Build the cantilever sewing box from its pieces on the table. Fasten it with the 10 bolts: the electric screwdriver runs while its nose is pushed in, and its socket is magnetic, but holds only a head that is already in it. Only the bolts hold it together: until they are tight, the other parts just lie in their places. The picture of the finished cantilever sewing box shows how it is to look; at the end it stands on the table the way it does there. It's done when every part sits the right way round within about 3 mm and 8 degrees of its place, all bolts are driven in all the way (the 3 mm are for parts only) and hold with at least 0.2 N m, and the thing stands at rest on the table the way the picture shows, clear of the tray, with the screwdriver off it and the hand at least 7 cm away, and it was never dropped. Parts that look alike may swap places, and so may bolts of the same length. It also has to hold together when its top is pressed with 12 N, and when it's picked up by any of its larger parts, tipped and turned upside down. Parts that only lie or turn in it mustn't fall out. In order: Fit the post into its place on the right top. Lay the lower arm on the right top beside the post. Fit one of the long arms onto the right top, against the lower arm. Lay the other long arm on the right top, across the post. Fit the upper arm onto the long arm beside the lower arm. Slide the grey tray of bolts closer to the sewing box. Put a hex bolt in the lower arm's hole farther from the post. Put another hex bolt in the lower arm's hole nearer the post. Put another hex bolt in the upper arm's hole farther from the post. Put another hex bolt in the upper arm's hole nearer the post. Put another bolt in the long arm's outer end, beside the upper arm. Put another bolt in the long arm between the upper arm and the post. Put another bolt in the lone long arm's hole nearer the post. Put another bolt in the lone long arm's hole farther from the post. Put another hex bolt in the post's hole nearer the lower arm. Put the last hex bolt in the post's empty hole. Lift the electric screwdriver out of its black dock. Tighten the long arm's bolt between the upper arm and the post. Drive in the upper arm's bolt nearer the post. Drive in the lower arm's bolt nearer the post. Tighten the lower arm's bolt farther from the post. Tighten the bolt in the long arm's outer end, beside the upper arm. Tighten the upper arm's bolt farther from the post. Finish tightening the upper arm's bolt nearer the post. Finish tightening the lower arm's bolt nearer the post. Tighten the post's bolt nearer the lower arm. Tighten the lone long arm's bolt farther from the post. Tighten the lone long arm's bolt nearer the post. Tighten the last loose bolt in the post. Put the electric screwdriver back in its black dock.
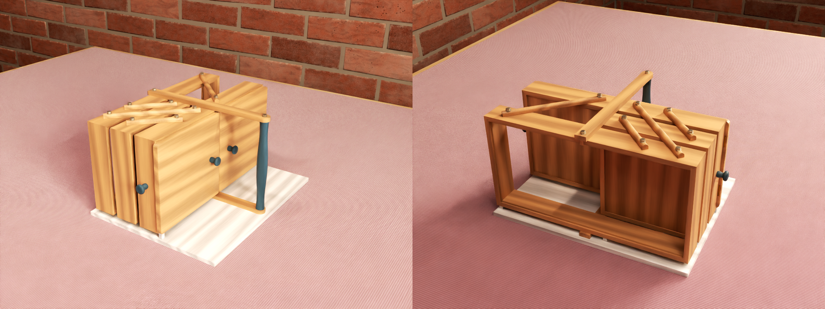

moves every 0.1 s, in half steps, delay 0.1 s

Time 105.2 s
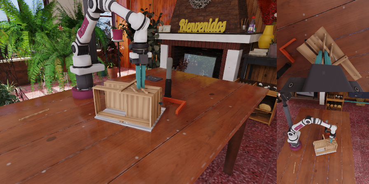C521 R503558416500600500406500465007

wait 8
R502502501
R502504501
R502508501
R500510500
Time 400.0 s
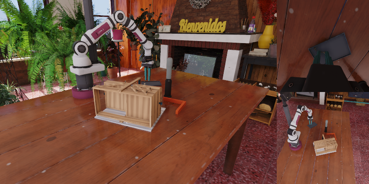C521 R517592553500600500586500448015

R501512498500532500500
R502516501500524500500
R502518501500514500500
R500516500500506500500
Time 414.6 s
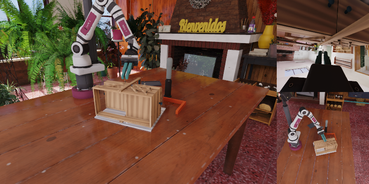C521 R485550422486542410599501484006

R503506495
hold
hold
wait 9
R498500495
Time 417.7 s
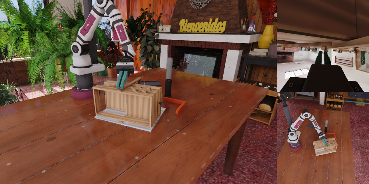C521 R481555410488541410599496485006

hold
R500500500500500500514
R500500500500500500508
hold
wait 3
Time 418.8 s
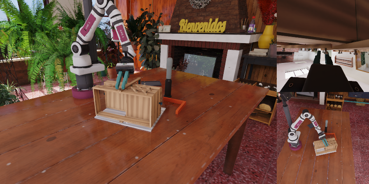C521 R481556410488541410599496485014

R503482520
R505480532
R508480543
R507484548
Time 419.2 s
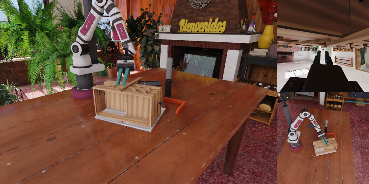C521 R482553414488541410599496485014

R504490537
R502496517
hold
hold
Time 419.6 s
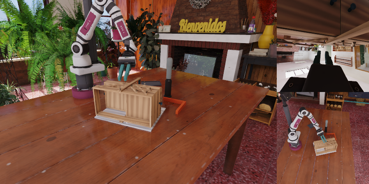C521 R482550421488541410599496485014

hold
hold
hold
hold
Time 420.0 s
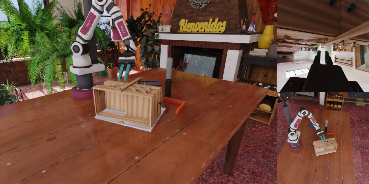C521 R483550421488541410599496485014

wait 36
R501498503
R500484512503508499500
R499470522505516498500
R502474538510528499500
R503486555514538496494
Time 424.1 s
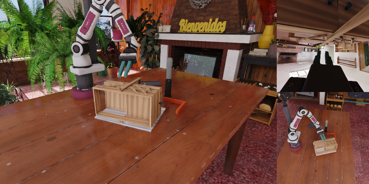C521 R483546426479545413596495474014

R504500574517552494500
R507508589519560490500
R508518599520566489500
R510524604520568486500
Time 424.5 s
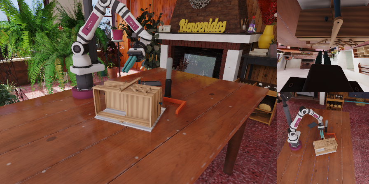C521 R484546441455555430582495443006

R511528605519568483500
R514530605517566482500
R515532603514568480500
R519534605513568477500
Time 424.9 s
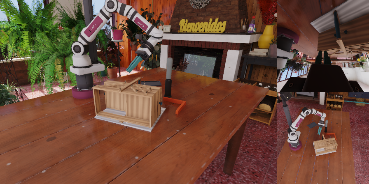C521 R487552463437569464546496412006

R520534603509568475500
R522534602507568476500
R523536601502570476500
R523536601500570475500
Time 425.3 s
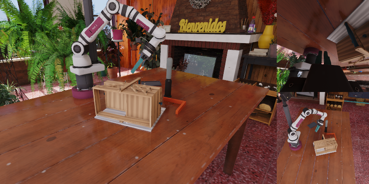C521 R491559484440580497500497400006

R526536600499570474500
R529534599496568475500
R528536596492570477500
R526538595490570478500
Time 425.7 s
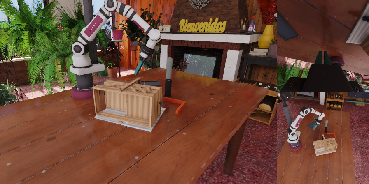C521 R496566505459589518454497411006

R527536591487568479500
R527536587486566480500
R524534580486562485500
R521532576485558487500
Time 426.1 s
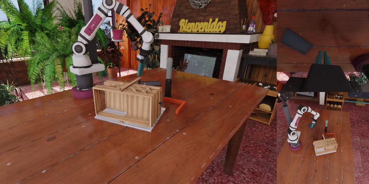C521 R502574523482596522418498442006

R520530571484554488500
R520530566484552491500
R520530562486550492500
R517528560487548495500
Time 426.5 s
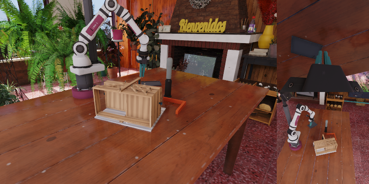C521 R506581538495599514403498477006

R515530559486546497500
R514530556485544498500
R512528548487538499500
R510524540491532500500
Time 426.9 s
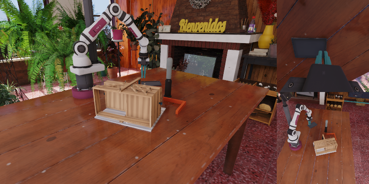C521 R509586550499600504400499509006

R505516524494518499500
R502508508498508499500
hold
hold
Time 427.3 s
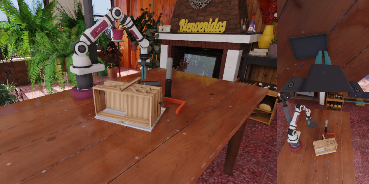C521 R510589554500600500402500520006

hold
hold
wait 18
R502510505
R502526513500502500500
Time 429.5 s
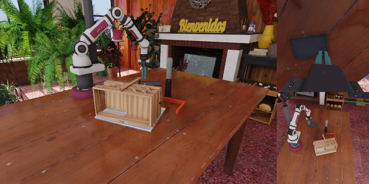C521 R510589554500600500402500520006

R501534514500504500500
R501532507
R501524503
R502516501
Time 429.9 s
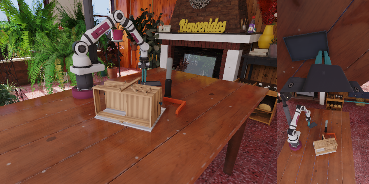C521 R511596556500600500402500522006

R500510500
hold
R500504500500500500494
hold
hold
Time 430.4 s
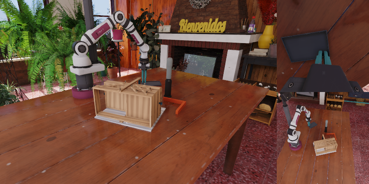C521 R511597556500600500402500522006

hold
hold
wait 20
R500496500
R500486500
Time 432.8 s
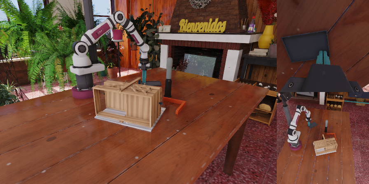C521 R511597556500600500402500522002

R501484489
R502490476
R504500477
R501510487
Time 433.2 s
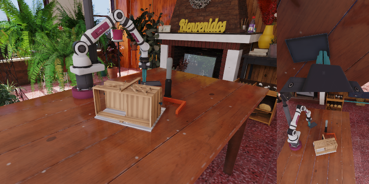C521 R511595553500600500402500522002

R498514495
R499510497
R500506500
R500502500500500500514
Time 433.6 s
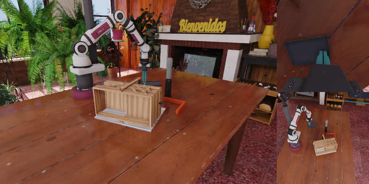C521 R511597552500600500402500522002

R500500500500500500507
hold
hold
hold
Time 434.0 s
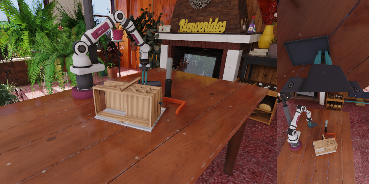C521 R511597552500600500402500522008

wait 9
R500498500
R500486500
R499474497500500500503
R499462490
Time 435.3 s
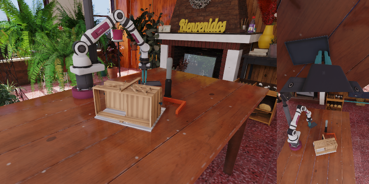C521 R511595552500600500402500522008

R498462483
R498474487
hold
hold
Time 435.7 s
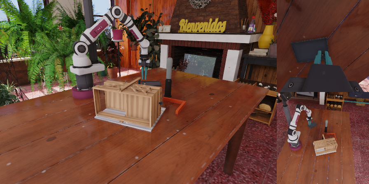C521 R511589549500600500402500522011

hold
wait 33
R501504503497502501500
R503512515487502502500
R504520525478504506500
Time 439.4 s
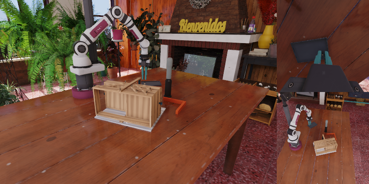C521 R511589550500600499403500522011

R505520524473506508500
R505518516471506507500
R501518510477504503500
R500518504486502501500
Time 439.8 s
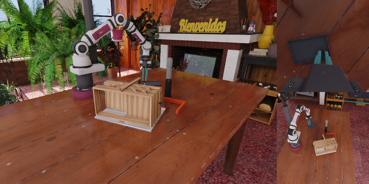C521 R512593554494598481403499526011

R501516503
R501514503
hold
hold
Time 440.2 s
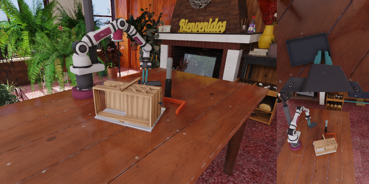C521 R512597555493597475404500527011

R500502500500500500489
hold
hold
hold
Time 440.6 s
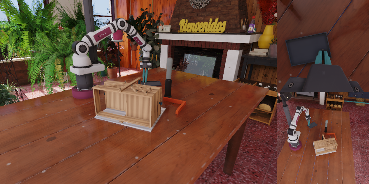C521 R512597555494597475404501527006

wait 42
R496492495
R491476492
R483464474505502498500
R473460446511506497500
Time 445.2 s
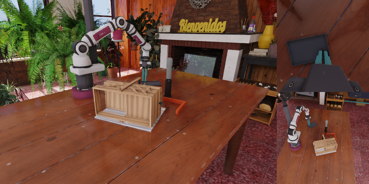C521 R511594554494597475404501527006

R475460423518510496500
R483462412522512494500
R491462407525514493500
R494462405527514490500
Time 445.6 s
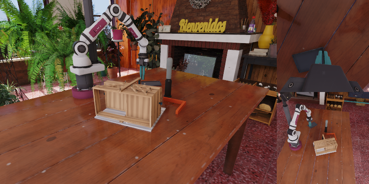C521 R506586538498600491406501533006

R496464406528516488500
R498464407528516488500
R499464409528516488500
R495464412528516486500
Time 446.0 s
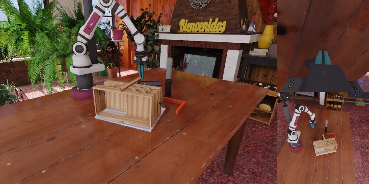C521 R506578519506599512410500544006

R491466414527516485500
R488466415528516484500
R488468415526516483500
R487468417526516483500
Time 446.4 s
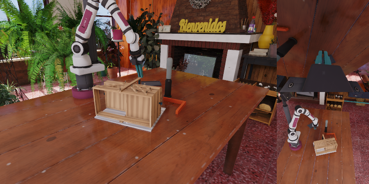C521 R504570501520593531416500554006

R485466418526516483500
R484466419525516480500
R481468420526516478500
R480468422526516478500
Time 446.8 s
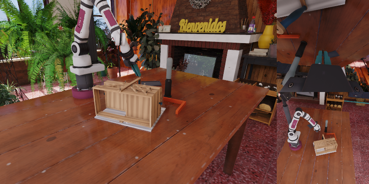C521 R501563484537581545423500563006

R478468421525516477500
R478468421525516477500
R478470421523516476500
R479472419523516476500
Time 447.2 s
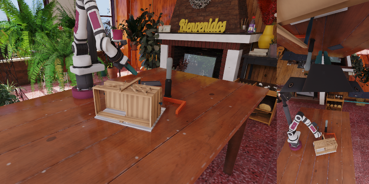C521 R495555466557562554431500573006

R483476417521516475500
R491480414518516476500
R503490426515512481500
R516500440510508487500
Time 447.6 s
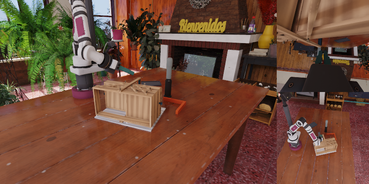C521 R493551451570546555438500579006

R517504462
hold
hold
hold
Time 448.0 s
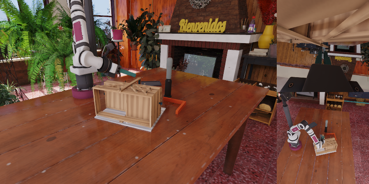C521 R495552445573542554440500580006

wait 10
R509500512502500501500
R522500531503500502500
R527500541505500503500
R526500540505500503500
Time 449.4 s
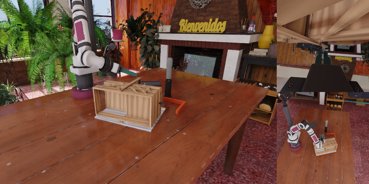C521 R497552448572542555440498580006

R519502531505500503500
R511508520505500503500
R506512510
R502512504
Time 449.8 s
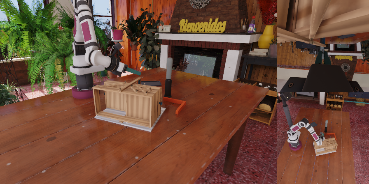C521 R502553454571542556440494580006

R500510500
R500508500
R500506500
hold
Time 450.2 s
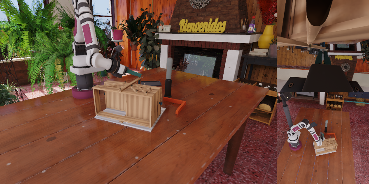C521 R502555455571541557440494580006

hold
hold
hold
hold
